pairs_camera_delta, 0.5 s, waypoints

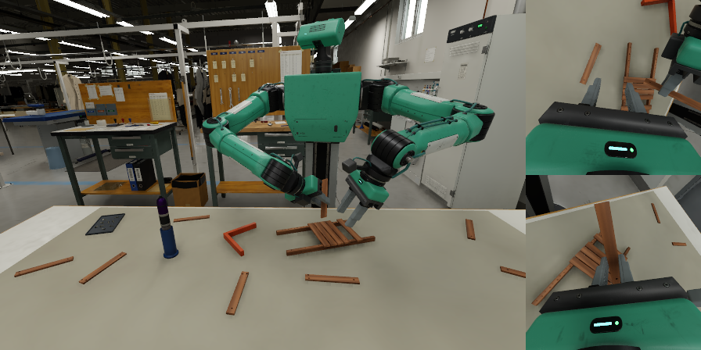R 194 86 829, 74 43 51, 66 -33 -68, 19. L 223 108 685, -37 81 46, -12 -53 84, 46. Base. Camera 515, -4 -94 -33

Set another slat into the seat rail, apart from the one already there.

R: position x=-16 y=+41 z=+8 rotation rx=-28.6 ry=-25.5 rz=+14.9 grip=-19 | L: position x=-27 y=+62 z=-9 rotation rx=-9.9 ry=+17.3 rz=-10.6 | base forward=+0 left=+0 turn_left=+0.0
